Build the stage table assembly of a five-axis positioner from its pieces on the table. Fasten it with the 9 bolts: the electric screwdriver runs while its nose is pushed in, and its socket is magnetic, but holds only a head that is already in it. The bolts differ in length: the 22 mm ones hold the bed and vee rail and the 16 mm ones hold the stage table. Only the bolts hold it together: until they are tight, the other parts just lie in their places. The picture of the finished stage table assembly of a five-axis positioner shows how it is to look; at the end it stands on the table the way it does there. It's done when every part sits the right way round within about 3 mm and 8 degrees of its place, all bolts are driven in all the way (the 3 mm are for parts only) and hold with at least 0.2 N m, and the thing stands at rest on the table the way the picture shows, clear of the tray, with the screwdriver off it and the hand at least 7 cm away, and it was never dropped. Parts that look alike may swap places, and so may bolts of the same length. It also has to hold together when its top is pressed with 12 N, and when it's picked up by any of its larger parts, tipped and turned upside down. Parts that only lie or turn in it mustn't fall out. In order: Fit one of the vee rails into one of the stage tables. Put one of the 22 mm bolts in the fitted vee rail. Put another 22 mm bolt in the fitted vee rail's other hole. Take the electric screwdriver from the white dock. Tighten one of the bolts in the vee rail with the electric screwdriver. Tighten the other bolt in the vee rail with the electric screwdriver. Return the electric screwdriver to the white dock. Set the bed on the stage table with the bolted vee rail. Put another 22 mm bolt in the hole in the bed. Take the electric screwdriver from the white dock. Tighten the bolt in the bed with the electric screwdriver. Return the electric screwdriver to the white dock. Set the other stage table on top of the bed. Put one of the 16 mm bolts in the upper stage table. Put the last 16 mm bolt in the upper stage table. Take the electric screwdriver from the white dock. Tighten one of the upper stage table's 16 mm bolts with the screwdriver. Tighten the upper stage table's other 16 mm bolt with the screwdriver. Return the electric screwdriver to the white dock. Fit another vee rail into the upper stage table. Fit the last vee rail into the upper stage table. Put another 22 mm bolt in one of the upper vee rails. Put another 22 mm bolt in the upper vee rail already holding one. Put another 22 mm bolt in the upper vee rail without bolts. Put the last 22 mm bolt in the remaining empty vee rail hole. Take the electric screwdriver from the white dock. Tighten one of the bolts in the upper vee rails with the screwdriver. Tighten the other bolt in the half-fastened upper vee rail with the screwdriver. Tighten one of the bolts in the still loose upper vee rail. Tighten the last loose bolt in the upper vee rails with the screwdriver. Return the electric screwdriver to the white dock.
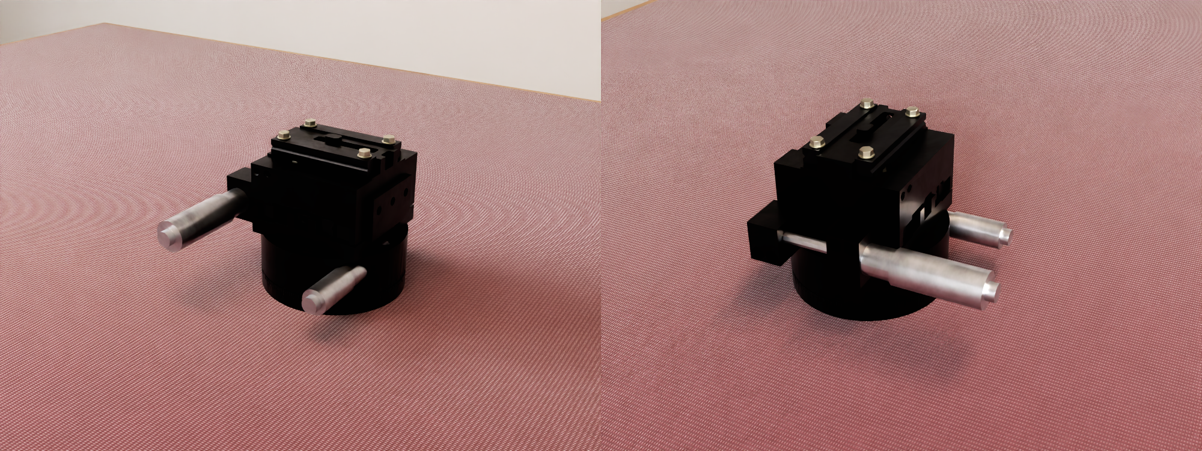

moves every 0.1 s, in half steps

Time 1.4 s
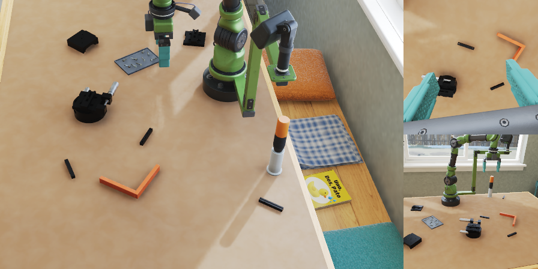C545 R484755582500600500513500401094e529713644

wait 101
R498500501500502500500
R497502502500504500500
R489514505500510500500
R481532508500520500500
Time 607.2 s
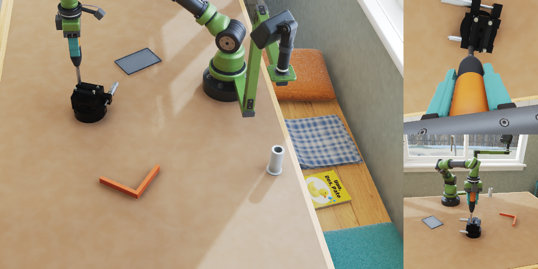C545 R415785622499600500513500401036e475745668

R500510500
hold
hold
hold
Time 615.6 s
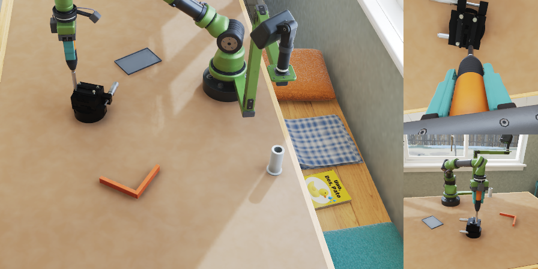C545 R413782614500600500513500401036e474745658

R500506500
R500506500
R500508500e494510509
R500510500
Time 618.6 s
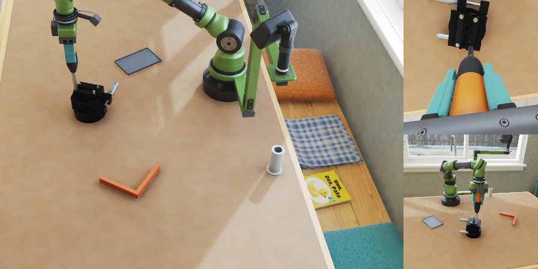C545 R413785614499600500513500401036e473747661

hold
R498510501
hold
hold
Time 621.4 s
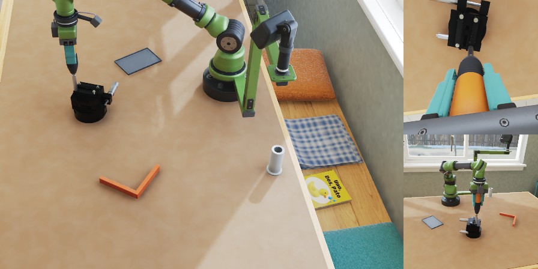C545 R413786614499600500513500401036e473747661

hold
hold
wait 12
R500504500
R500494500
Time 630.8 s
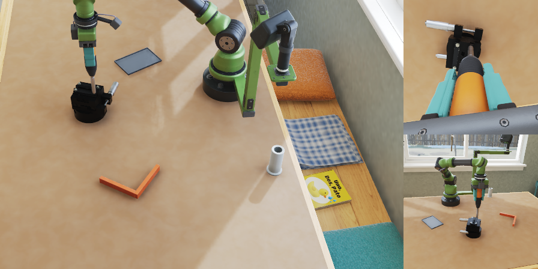C545 R428785610500600500513500401036e477743669

hold
hold
R500510500
hold
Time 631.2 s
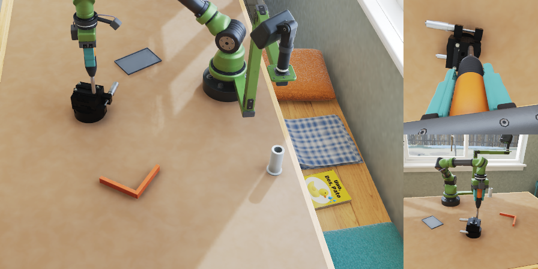C545 R428785610500600500513500401036e477743669

hold
R500510500
hold
hold
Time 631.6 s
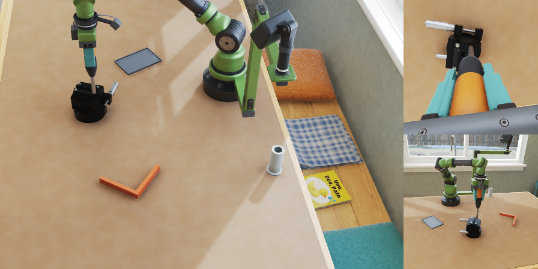C545 R428785610500600500513500401036e477743669

hold
R500510500
hold
hold
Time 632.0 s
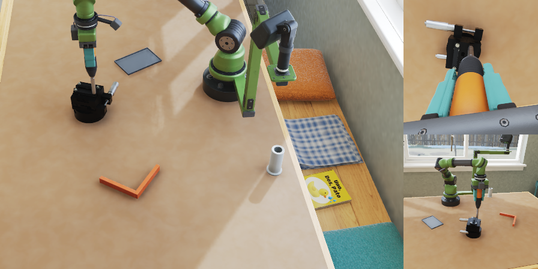C545 R428785610500600500513500401036e477743669

hold
R500510500
hold
hold
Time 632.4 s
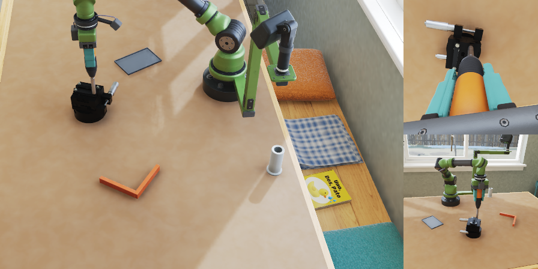C545 R428786610500600500513500401036e477743669

hold
hold
R500510500
hold
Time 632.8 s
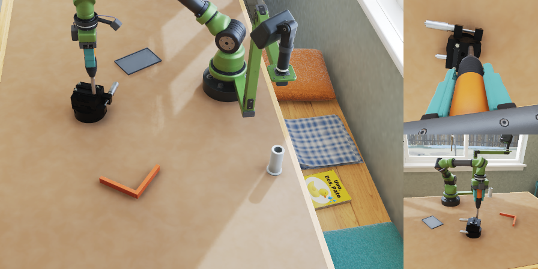C545 R428786610500600500513500401036e477743670

hold
hold
hold
hold
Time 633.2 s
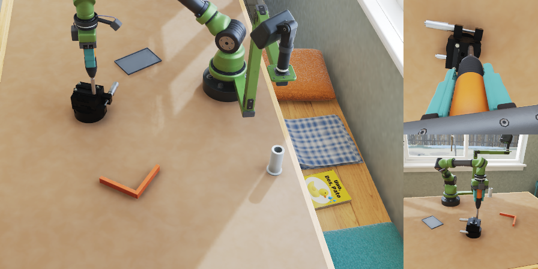C545 R428786610500600500514500401036e477743670

hold
hold
hold
hold
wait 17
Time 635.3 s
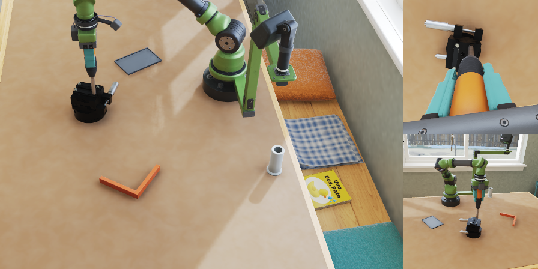C545 R428786610500600500513500401036e477743670

R500502500
R498494501
R501484497
R505472489
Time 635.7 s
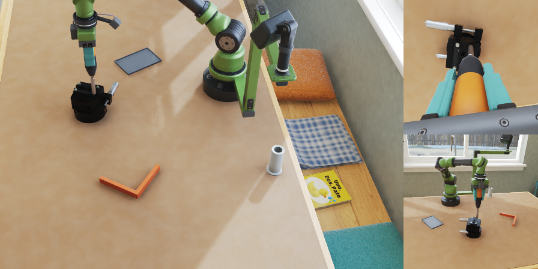C545 R428784610500600500513500401036e477742669

R516460470500498500500
R527462453496496498500e502490467
R539466436496494498500
R548472420495494496500
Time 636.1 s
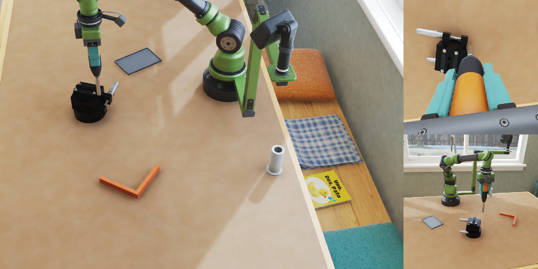C545 R435776598502600498516498401036e478740662

R556478414497494495500
R559482419497496495500e499500452
R564486423496496493500
R565492425496496493500
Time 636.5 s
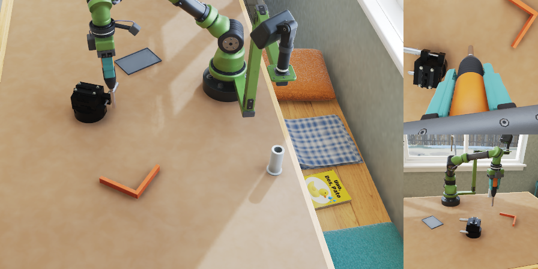C545 R448773581506600496519494402036e478739651

R570494429497496492500
R573498432497496492500
R578500436499498491500e500510461
R584500442499498491500
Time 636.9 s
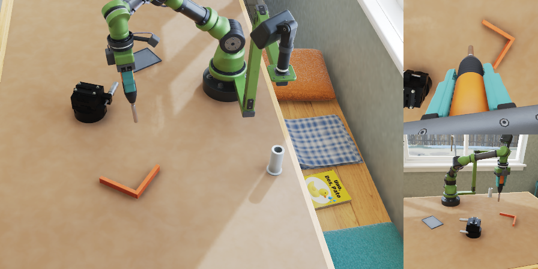C545 R464773566512599495521492402036e479740641

R587498447499498491500
R588496451501498490500
R590498459501500490500e505508465
R594502464501500490500
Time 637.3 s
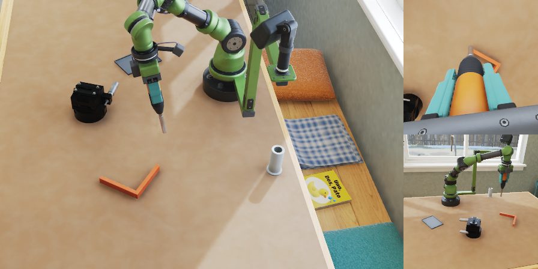C545 R484773556519598495521491403036e481741633

R595506470503500491500
R596508474503502491500
R596508482503502491500e500516471
R595508484505502489500
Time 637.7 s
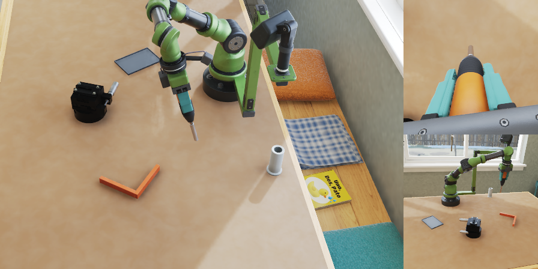C545 R505775551526597498519493402036e482743627

R597510490507504488500
R598514495505504489500
R597518500506504491500e500522471
R594522504508504490500
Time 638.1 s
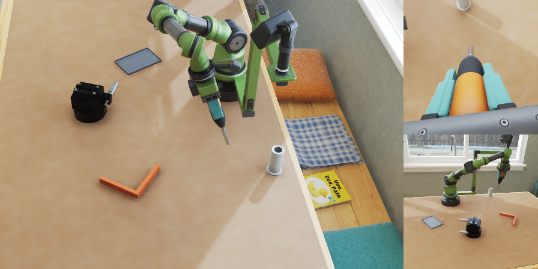C545 R526779550532595502516497401036e483747620

R591528506506504491500
R586532510506504494500
R567530510504504495500e499526477
R544524509502502496500
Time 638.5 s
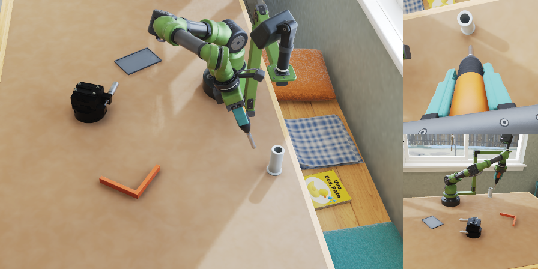C545 R542786552536593504513500401036e483752614

R542516508
R552506509
R559502509
R562500509e519504475
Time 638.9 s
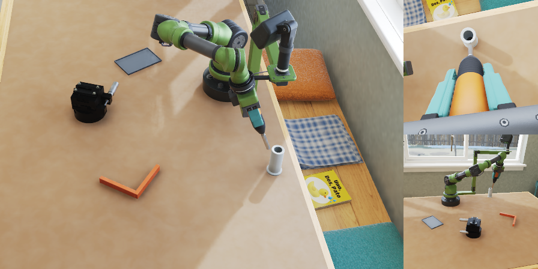C545 R552788554537593505513500401036e485753611

R549498508
R528498505
R511498502
hold
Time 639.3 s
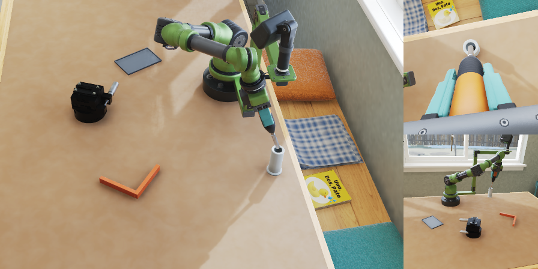C545 R559788555537593505513500401036e487754608

R502498499502500499500
R500498500
hold
hold
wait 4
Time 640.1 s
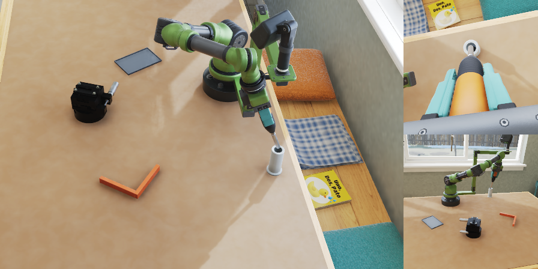C545 R559788555537593505513500401036e487754608

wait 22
R500500500
R503514501498500501500
R506532501498500504500
R508538502499500506500
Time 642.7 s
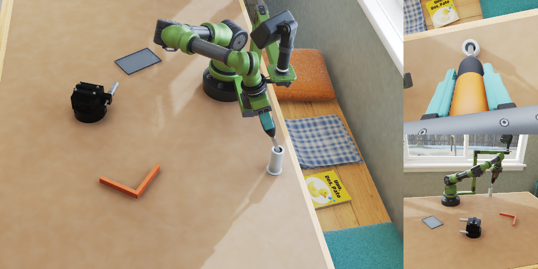C545 R560792555536593504513500401036e487755607

R513534501500500507500e506510487
R516530502498500508500
R516526502499500510500
R514522503499500513500
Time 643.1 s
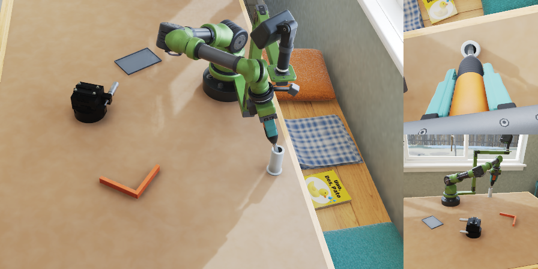C545 R563799555530595504513500401036e489756605

R514518503497500514500
R513516501496500512500
R511514502498500511500
R511512502499500513500
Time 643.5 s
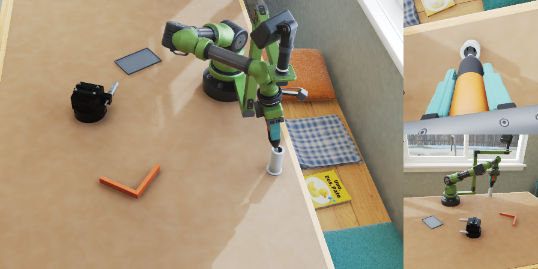C545 R567803556520598503513500401036e493754602

R514510503498500516500
R516510502497500517500
R516508502497500517500
R514506503498500516500e534488487
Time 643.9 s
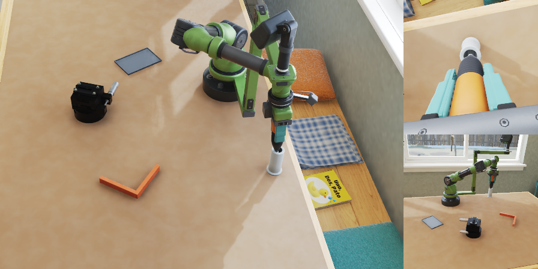C545 R569806556508600501513500401036e500750600

R514502503498500516500
R510502501498500511500
R504500499499500506500
R502502499
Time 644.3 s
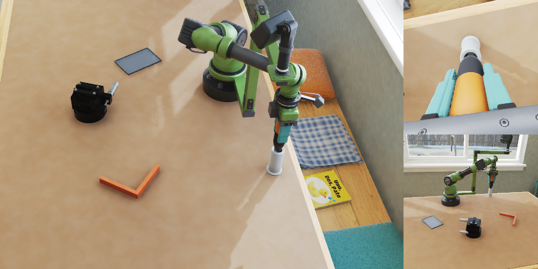C545 R571807557500600500513500401036e506748598

R502504499
R500506500
R500508500
R500508500
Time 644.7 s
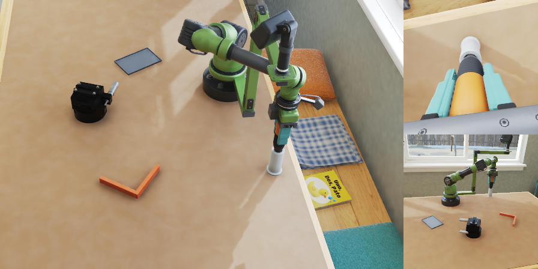C545 R572808556500600500513500401036e506748598

R500506500
R498504501
hold
hold
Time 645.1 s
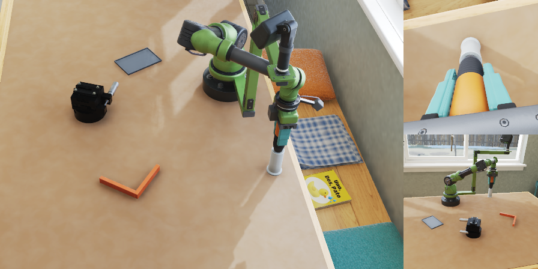C545 R572810557500600500513500401036e505749597

R500500500
hold
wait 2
R498500501500500500524
hold
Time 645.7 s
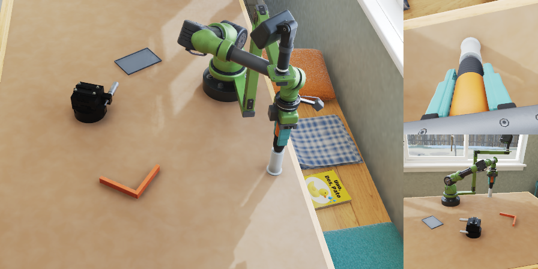C545 R572810557500600500513500401036e505749597

hold
hold
hold
hold
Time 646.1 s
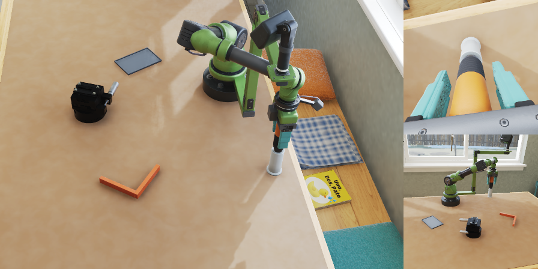C545 R571810557500600500513500401060e505749598

hold
hold
R499500498
R496496498
R489490498
